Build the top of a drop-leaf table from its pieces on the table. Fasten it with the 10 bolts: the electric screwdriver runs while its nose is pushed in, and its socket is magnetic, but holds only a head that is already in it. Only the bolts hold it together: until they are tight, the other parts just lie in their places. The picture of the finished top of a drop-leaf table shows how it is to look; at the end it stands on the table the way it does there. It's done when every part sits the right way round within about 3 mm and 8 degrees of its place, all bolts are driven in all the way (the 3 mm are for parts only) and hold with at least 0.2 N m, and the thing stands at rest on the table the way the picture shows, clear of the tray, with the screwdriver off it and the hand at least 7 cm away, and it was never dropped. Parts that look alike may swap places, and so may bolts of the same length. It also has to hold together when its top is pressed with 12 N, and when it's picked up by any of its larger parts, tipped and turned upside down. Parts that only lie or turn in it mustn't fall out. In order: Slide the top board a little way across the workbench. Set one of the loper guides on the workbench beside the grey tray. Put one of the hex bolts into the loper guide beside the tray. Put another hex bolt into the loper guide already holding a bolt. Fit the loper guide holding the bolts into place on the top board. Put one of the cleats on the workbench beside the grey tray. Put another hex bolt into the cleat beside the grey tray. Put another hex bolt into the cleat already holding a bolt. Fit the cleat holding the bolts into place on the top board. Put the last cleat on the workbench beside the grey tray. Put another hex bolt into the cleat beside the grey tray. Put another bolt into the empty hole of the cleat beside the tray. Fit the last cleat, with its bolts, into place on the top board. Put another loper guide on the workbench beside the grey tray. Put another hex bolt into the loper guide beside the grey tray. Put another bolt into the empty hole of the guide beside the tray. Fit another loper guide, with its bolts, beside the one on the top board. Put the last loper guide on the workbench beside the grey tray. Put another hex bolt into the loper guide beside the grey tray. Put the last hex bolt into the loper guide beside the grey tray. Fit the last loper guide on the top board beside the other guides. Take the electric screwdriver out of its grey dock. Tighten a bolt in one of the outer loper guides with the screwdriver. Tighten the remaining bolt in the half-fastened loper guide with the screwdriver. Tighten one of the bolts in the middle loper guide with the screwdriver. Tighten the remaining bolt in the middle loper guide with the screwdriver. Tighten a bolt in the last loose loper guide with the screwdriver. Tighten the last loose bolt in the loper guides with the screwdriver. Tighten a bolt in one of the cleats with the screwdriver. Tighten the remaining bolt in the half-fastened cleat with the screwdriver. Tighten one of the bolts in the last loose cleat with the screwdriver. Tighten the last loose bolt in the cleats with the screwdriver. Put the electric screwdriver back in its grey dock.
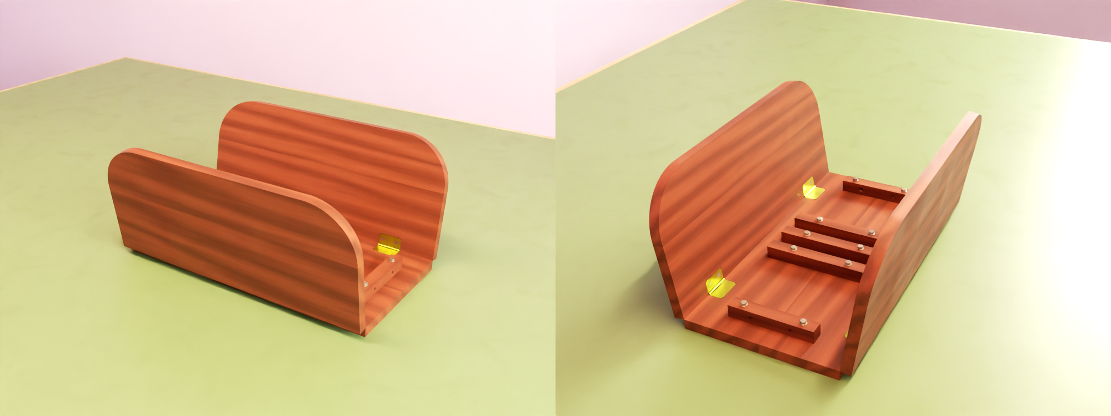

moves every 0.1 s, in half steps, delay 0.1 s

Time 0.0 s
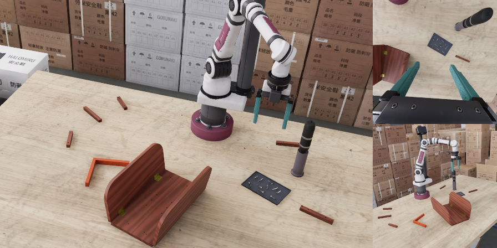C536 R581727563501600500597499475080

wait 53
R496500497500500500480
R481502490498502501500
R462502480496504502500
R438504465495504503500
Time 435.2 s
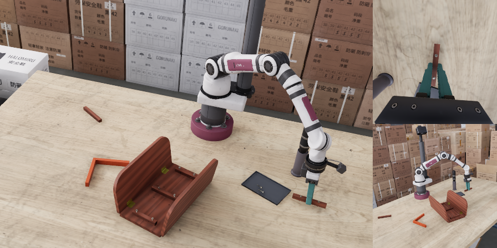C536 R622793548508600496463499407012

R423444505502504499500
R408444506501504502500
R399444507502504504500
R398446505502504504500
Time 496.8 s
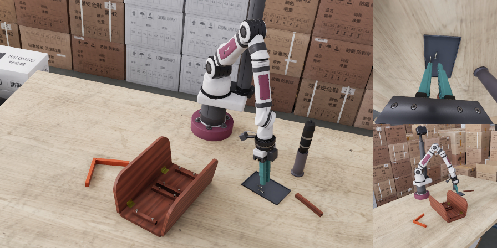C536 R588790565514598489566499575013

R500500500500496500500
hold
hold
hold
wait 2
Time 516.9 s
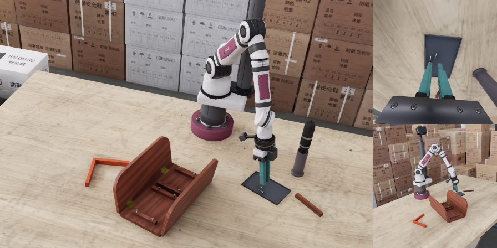C536 R588789565515598488564500577013

R501500486496500497500
R502500478495500496500
R503500476495500496500
R501500481
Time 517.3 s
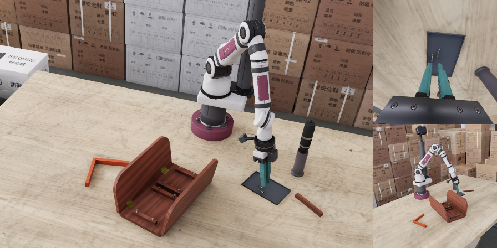C536 R589790562517598486564500577013

R501500488499500498500
R502500495499500498500
hold
hold
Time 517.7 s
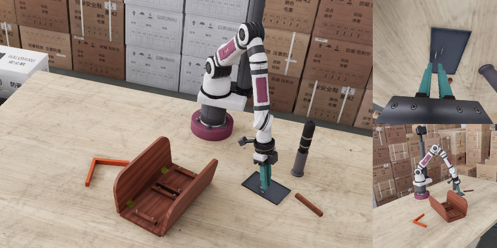C536 R589790560518597485564500577013

hold
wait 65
R500500500500502500500
R498500501502510499500
R498500501506522499500
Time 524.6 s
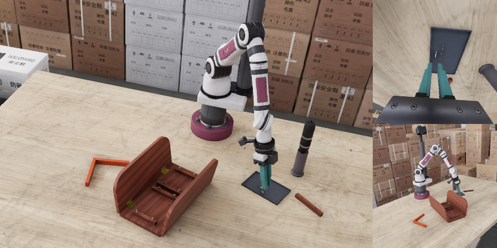C536 R589790560518597485565500576013

R498500501511536499500
R499500503513546500500
R499500503515552499500
R498498501515556499500
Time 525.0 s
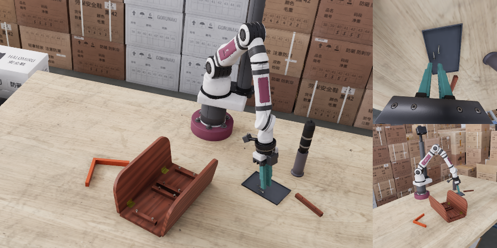C536 R589790560515598488583494556013

R498500501513558500500
R498500501512558501500
R499500503512560501500
R498500501513560502500
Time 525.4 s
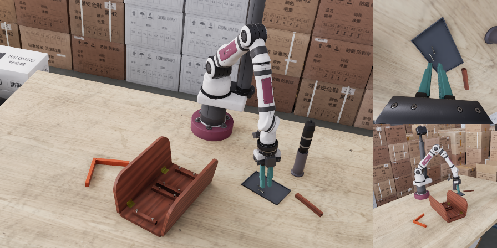C536 R588790560511599492598490517013

R498500501513560502500
R497500504511560503500
R497500504511562503500
R498500501509562504500
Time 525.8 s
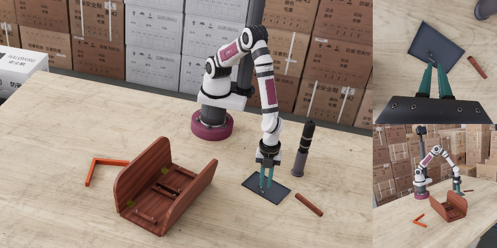C536 R587790560506600496596493473013

R500500500509562504500
R499500503507560505500
R498500501508560507500
R498500501506562508500
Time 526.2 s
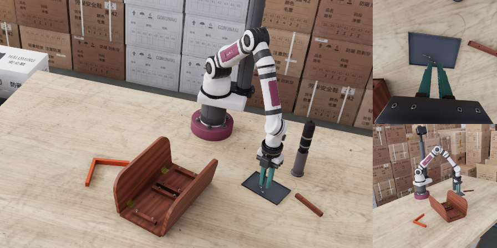C536 R587790560502600501575499434013

R498500501506562508500
R498500501505562509500
R499500503505562509500
R499500503503562510500
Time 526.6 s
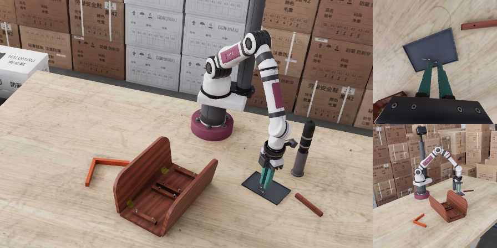C536 R586790560498600505544505411013

R496500502504562512500
R496500502502562512500
R499500503502562512500
R498500501500562513500
